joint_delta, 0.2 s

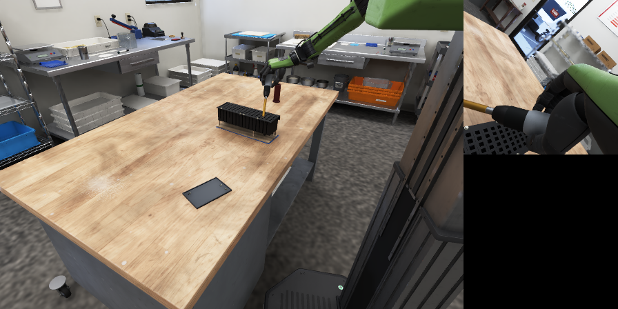R joints -34 66 59 37 50, 333 -611 254, 39 -9 -92, 89 28 35, 27, tips 15 24 124, 23 67 125, 6 66 125, -10 43 55. Torso joints 934. Base. Camera 272 540 606, 16 -83 -54, -98 -19 0

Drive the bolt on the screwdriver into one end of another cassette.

R496510480561395485t502519496i499490498m500493497 B500500500
